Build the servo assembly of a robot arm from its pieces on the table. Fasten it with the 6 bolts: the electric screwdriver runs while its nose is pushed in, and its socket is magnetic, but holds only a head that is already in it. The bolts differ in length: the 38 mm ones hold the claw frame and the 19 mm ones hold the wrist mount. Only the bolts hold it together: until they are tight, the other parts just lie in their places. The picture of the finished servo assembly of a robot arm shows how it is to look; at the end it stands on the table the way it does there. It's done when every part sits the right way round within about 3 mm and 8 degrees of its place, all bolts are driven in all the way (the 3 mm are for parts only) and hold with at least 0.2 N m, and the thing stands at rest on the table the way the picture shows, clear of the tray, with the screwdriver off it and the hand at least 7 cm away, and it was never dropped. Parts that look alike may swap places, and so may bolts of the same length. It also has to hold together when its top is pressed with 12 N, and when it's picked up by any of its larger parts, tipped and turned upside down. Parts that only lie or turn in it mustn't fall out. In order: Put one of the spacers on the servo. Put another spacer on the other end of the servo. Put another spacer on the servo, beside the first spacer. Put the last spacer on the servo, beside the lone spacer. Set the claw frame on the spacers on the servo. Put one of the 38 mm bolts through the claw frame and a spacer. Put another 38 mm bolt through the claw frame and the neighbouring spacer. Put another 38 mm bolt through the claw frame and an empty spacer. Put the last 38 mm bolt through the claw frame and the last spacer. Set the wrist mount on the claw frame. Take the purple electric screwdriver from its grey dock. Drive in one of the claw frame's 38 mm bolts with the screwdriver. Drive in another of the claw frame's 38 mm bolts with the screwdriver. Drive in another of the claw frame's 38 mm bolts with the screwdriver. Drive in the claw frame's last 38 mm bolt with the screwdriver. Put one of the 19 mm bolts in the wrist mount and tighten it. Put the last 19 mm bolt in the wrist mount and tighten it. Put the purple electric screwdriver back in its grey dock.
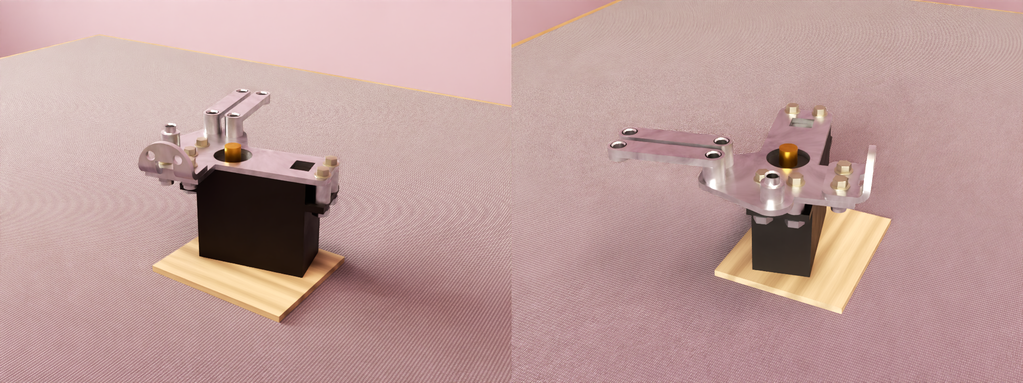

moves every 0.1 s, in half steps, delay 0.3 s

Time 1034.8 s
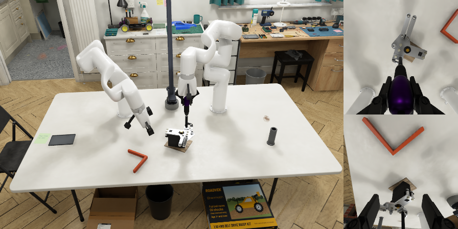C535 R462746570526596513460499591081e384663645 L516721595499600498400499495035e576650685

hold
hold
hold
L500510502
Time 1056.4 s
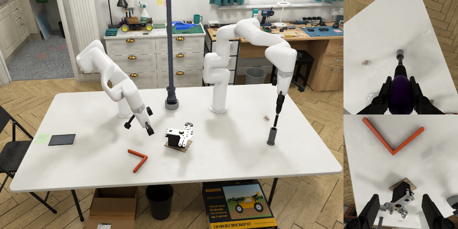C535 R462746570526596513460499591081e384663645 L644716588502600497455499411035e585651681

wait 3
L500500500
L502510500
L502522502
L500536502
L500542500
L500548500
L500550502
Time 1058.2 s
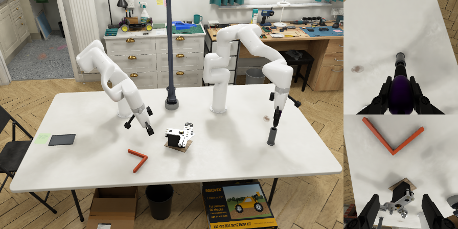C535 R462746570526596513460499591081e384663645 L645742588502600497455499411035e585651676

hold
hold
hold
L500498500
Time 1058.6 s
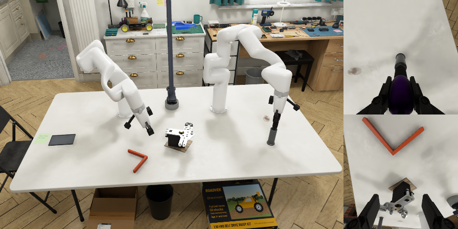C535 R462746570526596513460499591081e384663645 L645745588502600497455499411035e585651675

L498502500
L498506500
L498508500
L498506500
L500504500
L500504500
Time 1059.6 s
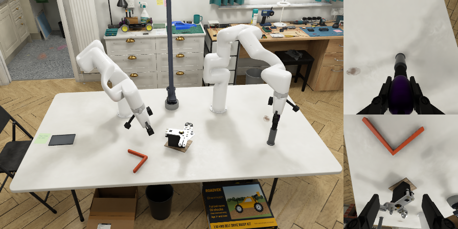C535 R462746570526596513460499591081e384663645 L644747589502600498455499411035e585651674

hold
hold
hold
L500498500500500500524
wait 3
L500502502
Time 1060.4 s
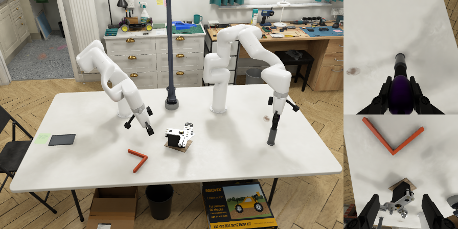C535 R462746570526596513460499591081e384663645 L645746588502600497455499411044e585651674

hold
L500498500
L500484500
L500466498
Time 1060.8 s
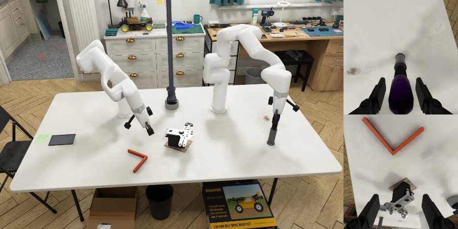C535 R462746570526596513460499591081e384663645 L645747589502600497455499411059e585651674

L502448498
L500442500
L498438502
L496440502
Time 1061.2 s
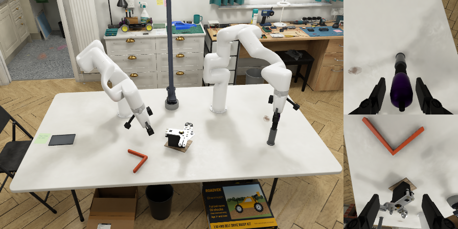C535 R462746570526596513460499591081e384663645 L645742588502600497455498411060e585651677

L498448502
L502458502
L502476500
hold
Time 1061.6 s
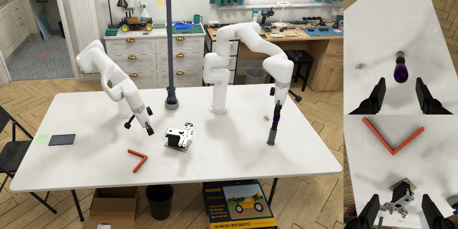C535 R462746570526596513460499591081e384663645 L644727589503600497455498411060e585651680

hold
L500500500
hold
hold
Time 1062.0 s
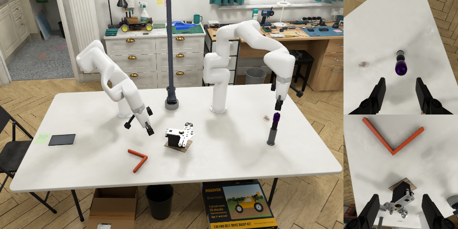C535 R462746570526596513460499591081e384663645 L644724589502600497455499411060e585651681

hold
hold
hold
hold
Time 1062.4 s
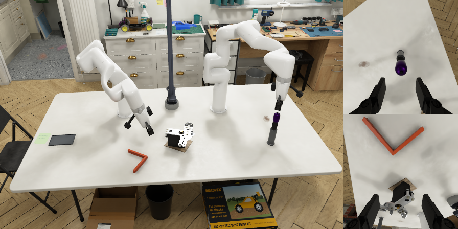C535 R462746570526596513460499591081e384663645 L644724589502600497455499411060e585651681

hold
hold
hold
hold
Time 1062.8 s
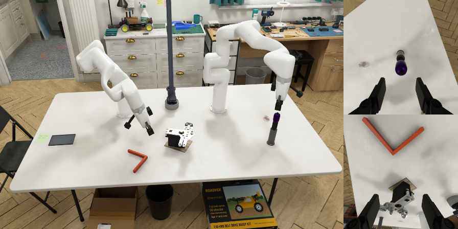C535 R462746570526596513460499591081e384663645 L644724589502600497455499411060e585651681

done
